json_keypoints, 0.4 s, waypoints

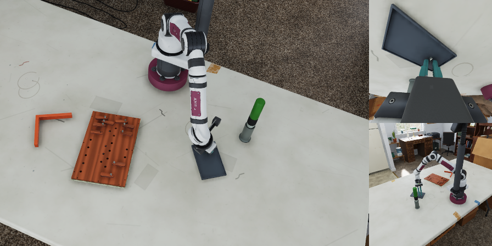R 282 288 18, -40 14 -91, -35 -94 0, 11. Camera 1062 356 1255, -56 -13 -82, -37 92 11
{"arm": {"points": [329.6, 270.5, 126.8, 287.4, 302.0, 17.8, 276.7, 273.1, 18.0]}}

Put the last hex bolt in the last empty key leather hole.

{"arm": {"points": [354.0, 260.8, 129.2, 295.8, 303.8, 31.3, 281.7, 265.5, 31.4]}}
